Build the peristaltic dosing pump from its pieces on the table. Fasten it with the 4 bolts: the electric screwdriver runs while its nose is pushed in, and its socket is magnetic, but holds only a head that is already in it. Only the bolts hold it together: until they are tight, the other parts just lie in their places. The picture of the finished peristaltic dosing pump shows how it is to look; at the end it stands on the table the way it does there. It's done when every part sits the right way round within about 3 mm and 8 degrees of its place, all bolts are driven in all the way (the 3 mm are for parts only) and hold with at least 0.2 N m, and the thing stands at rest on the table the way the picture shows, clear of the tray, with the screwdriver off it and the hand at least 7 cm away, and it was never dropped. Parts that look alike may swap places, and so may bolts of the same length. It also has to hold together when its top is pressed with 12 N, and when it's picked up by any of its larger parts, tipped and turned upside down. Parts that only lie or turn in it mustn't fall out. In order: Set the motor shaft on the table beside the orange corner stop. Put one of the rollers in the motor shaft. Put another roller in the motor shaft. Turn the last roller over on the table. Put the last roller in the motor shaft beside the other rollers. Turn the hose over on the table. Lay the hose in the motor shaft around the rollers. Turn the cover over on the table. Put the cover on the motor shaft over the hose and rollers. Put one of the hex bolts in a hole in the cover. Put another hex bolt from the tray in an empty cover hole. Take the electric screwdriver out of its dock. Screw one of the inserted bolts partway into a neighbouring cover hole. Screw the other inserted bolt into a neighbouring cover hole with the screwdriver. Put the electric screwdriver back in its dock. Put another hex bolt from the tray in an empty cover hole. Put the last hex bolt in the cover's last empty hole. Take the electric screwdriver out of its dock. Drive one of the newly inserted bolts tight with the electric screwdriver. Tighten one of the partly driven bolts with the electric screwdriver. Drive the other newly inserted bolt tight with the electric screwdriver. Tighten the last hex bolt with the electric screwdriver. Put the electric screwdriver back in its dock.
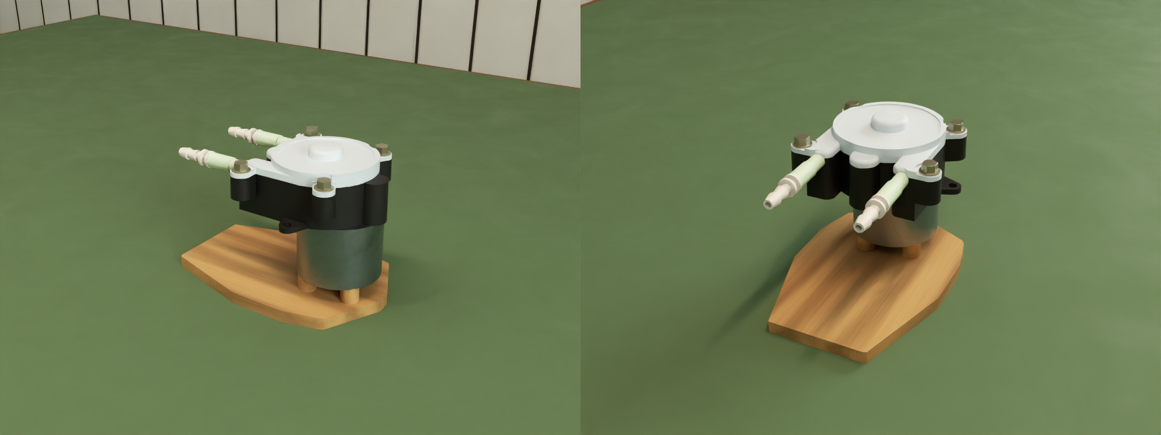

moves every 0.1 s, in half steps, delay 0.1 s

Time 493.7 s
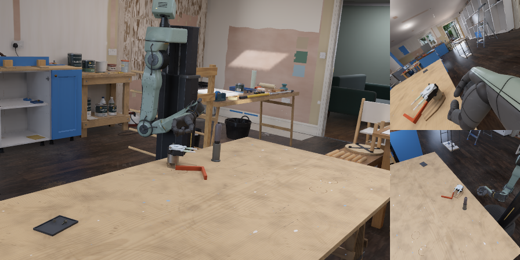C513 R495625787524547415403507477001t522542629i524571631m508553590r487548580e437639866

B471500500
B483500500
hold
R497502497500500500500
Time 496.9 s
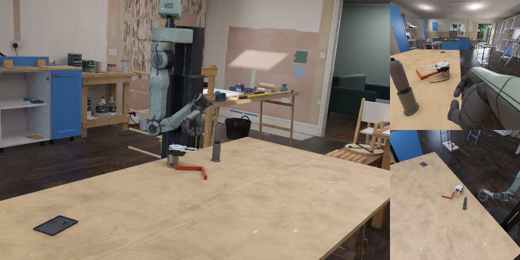C513 R508630795528582450422488439001t522542629i524571631m508553590r487548580e450639875

R511512506517472517500
R511512506517472517500
R511510506515472516500
R511510506515472516500
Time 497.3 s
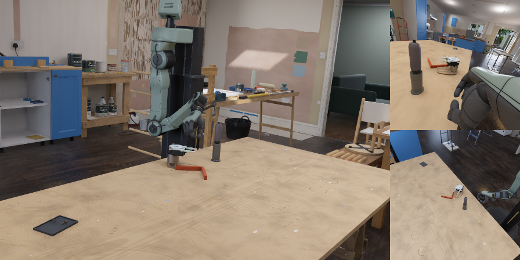C513 R511634797524591467439488422001t522542629i524571631m508553590r487548580e452639875

R510512508513472516500
R510512508513470516500
R510510508513468516500
R509508510512468513500
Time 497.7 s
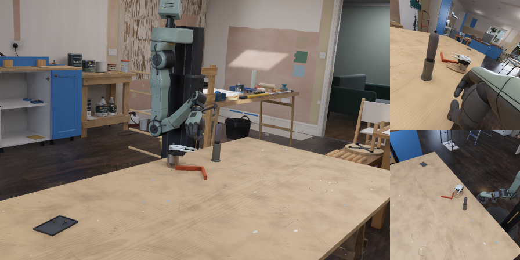C513 R513636800518597482460490409001t522542629i524571631m508553590r487548580e453640874

R508510512510468512500
R509510510510468512500
R509508510510468512500
R509506510509466510500
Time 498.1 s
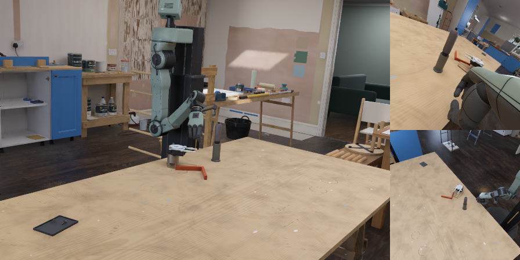C513 R514638802511599494485495401001t522542629i524571631m508553590r487548580e454640873

R507506509507466509500
R505506508507466509500
R507506509507464509500
R507506509505464508500
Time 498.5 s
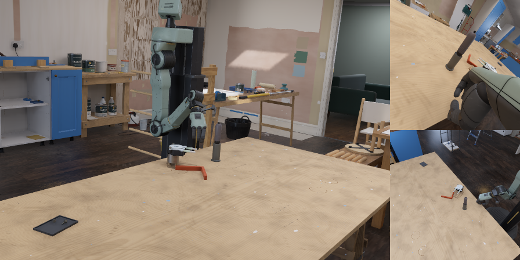C513 R516640804504600502511501401001t522542629i524571631m508553590r487548580e455640873

R508504507504464506500
R508502507502464505500
R506500507500464504500
R507500505499464504500
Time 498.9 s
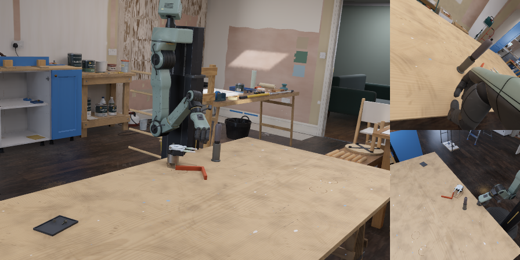C513 R517641806497600504539505408001t522542629i524571631m508553590r487548580e456640872

R507502505499464504500
R507502505497464503500
R508500503496464500500
R508498501496464500500
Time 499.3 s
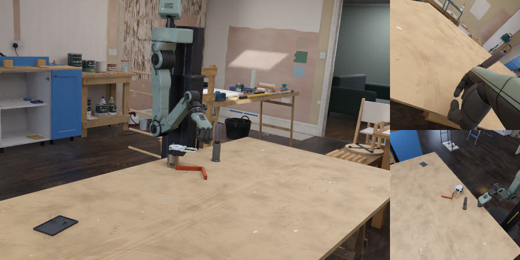C513 R519641807493600500563505422001t522542629i524571631m508553590r487548580e455640872

R508498501494466500500
R509498499492466499500
R507496498490466498500
R508496496488466498500
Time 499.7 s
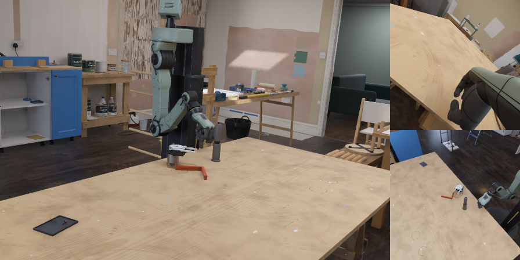C513 R521640806494600493581501442001t522542629i524571631m508553590r487548580e455640873

R508496495487466495500
R508496495487466495500
R508494495484468496500
R509494493482468496500
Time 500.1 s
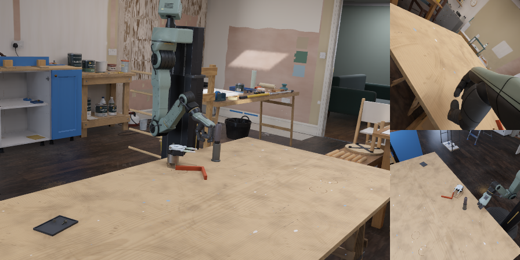C513 R523639805500598482594494465001t522542629i524571631m508553590r487548580e454640874

R508494490481470493500
R509492488479470492500
R509492486477472492500
R509492486477474492500
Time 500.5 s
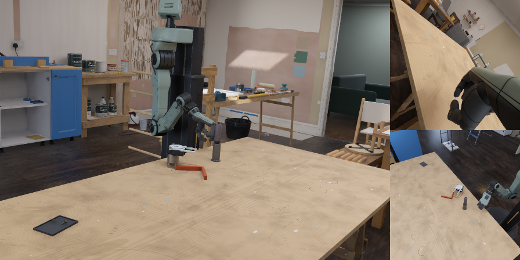C513 R525637802510594468598486490001t522542629i524571631m508553590r487548580e453639875

R508490484475474493500
R506488483473476492500
R506488483474478490500
R506486483472478490500
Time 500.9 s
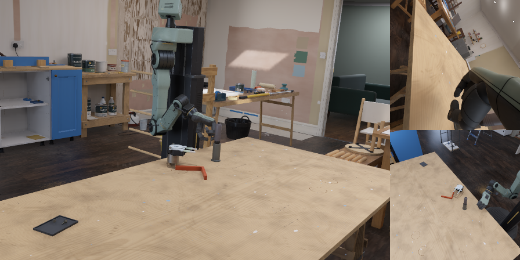C513 R527635798523585453597480512001t522542629i524571631m508553590r487548580e452639877

R505484481469480491500
R503482480469484491500
R501482479469484491500
R499482478467486492500
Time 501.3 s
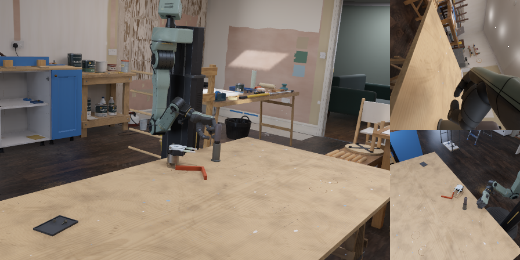C513 R529630793537571440593478531001t522542629i524571631m508553590r487548580e452639880

R498482478465488491500
R497482480466490489500
R495482479465492491500
R494482476465494491500
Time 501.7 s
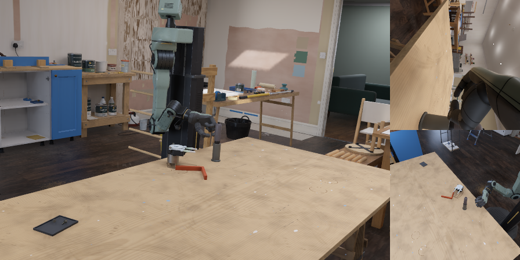C513 R529626788547550428588482545001t522542629i524571631m508553590r487548580e451639883

R489484477465494491500
R487486478464496493500
R487486478464500493500
R485488477465502491500
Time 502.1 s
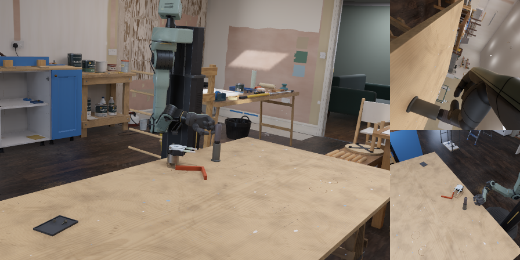C513 R527621782552526419585490552001t522542629i524571631m508553590r487548580e451639886

R484490479467502492500
R485492484470502495500
R488494487478502496500
R492496488486502497500
